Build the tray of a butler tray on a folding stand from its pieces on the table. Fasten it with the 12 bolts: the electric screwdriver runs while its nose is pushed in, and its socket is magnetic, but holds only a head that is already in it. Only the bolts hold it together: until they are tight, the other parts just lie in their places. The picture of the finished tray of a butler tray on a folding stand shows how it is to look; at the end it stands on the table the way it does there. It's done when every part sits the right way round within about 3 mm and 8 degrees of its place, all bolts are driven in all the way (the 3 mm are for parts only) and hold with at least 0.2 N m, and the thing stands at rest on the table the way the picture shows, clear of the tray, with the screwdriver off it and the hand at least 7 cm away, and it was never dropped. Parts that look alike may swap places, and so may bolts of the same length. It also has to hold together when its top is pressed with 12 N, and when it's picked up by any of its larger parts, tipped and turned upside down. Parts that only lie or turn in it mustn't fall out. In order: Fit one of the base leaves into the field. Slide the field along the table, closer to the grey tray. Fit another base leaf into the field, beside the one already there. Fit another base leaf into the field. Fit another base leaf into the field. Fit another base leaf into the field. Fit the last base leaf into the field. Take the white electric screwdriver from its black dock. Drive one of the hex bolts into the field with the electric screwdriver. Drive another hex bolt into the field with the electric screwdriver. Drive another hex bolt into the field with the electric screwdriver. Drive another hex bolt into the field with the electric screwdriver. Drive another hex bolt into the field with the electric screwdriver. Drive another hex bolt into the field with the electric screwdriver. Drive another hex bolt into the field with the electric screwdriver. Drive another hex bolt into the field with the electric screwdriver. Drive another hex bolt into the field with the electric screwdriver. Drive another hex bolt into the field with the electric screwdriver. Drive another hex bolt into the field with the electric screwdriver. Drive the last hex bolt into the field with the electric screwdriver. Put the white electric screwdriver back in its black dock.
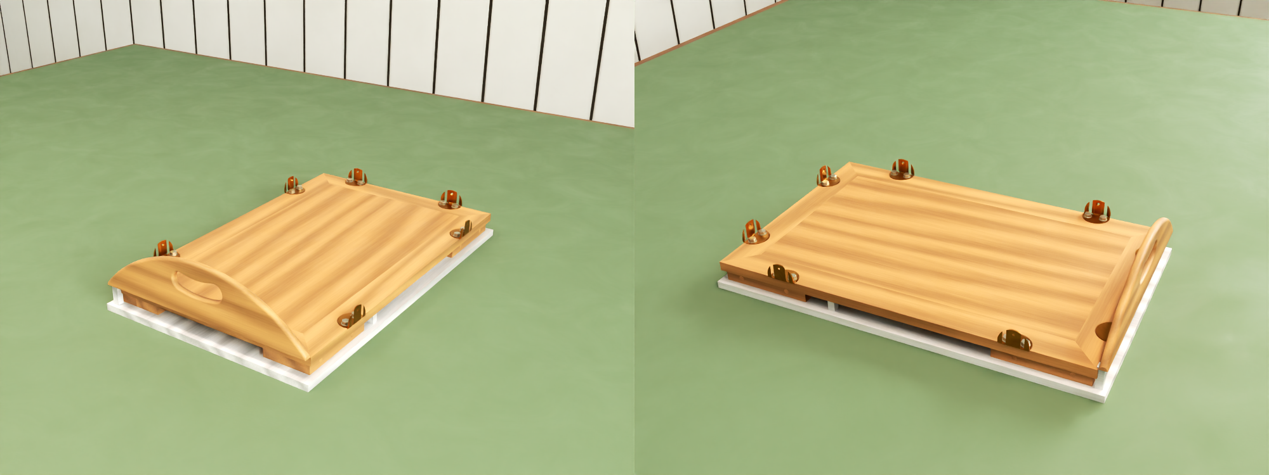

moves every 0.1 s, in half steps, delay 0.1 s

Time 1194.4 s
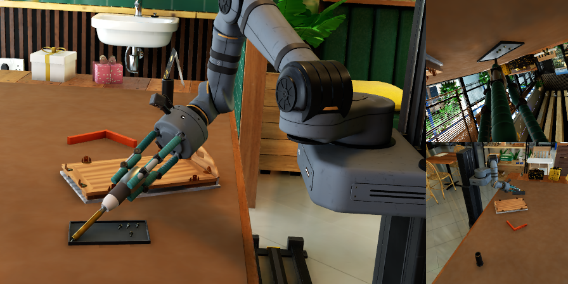C516 R465613556445547431583537458037e517525584

R509492513
R512492516
R515494522
R514496520499500501500
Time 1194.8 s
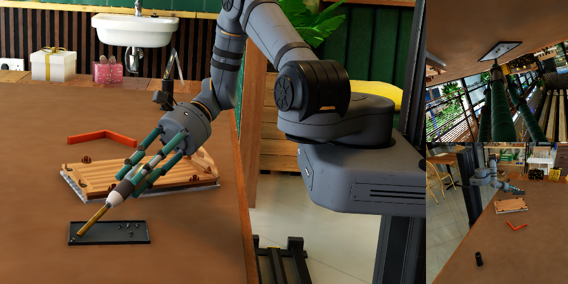C516 R467612558445548432583536458037e518523585

hold
R503500503
R501500499
hold
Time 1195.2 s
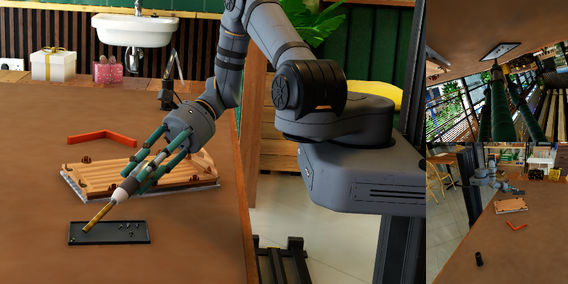C516 R469611561445547431583536458037e519524587

hold
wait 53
R493498501499496499500
R484498504497492497500
R472502505496486493500
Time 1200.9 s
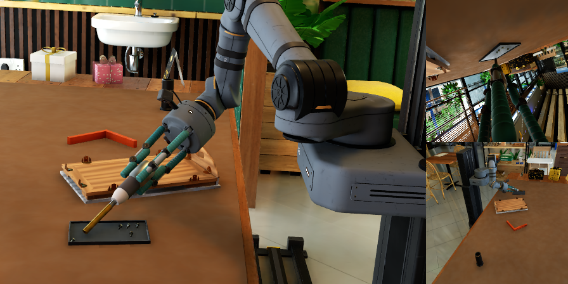C516 R468611561446547431584535459037e518524587

R460504504495482491500
R460504504493482493500
R470506503495486494500
R483506499
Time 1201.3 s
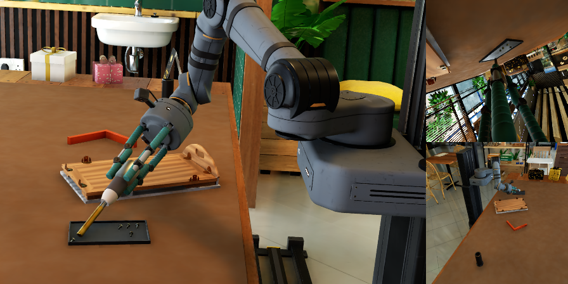C516 R461612562459548422591528469037e508528590

R493504496
R500504497501500501500
hold
hold
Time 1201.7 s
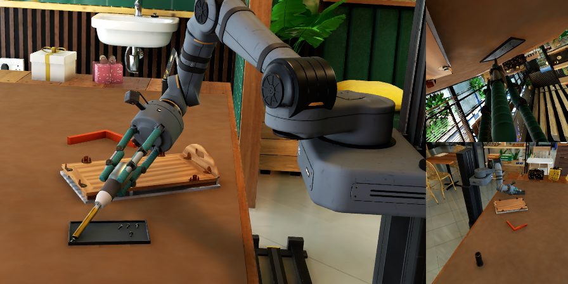C516 R458613561461547421592528471037e505531591

R500500500501500499500
hold
hold
hold
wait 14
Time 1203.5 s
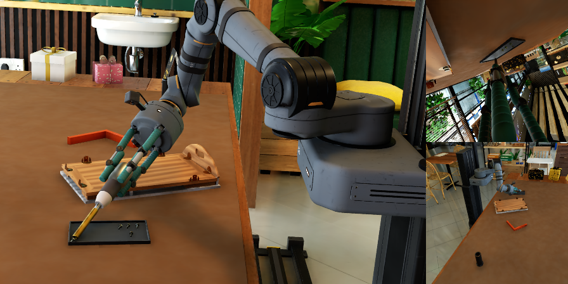C516 R458613562461546420592527471037e505531591

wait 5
R499500496
R499498493
R499498493
R500500494
R497498494
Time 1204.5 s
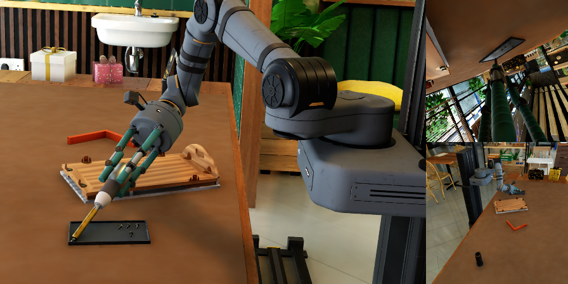C516 R458613560461547420592527471037e505531590

R499498496499502496500
R497496497496506487500
R499498499492510483500
R500498500491510481500
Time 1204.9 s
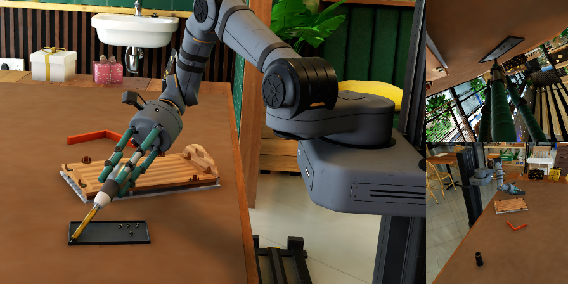C516 R458613560462547421592523469037e504530589

R501500499
R501500499503498506500
R501498499508490517500
R501498499509488522500
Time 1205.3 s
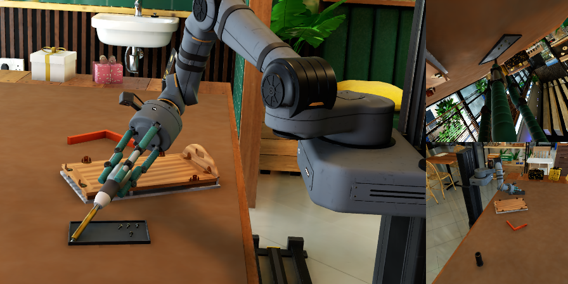C516 R458613560462547421592516465037e504529589

R500500500509488522500
R501498501509488522500e504508496
hold
R500498500497502497500
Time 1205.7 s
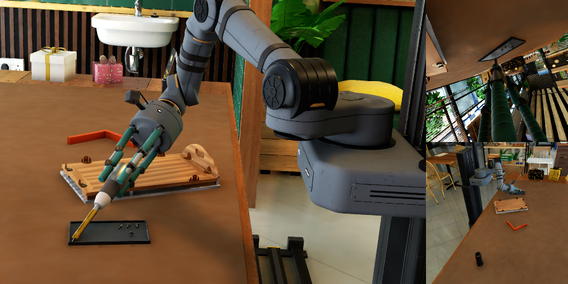C516 R458613559461547421591533476037e505530589

R500498503496506490500
R503496506
R505492511
R507490516
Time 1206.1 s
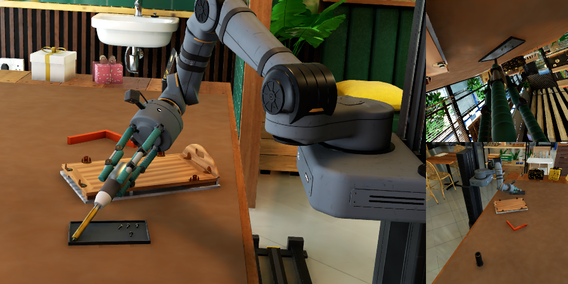C516 R458613560462548421592530474037e505530588

R506492521
R508496526
R509500522497500500500
R505500511
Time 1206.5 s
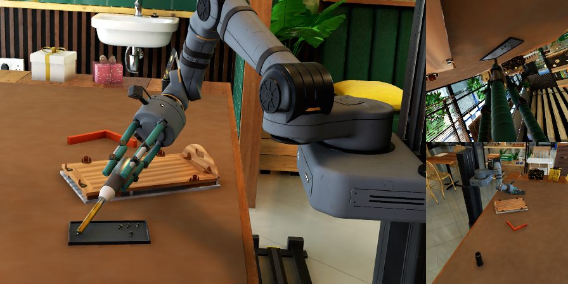C516 R460611564462548421592530474037e506529591

hold
hold
hold
hold
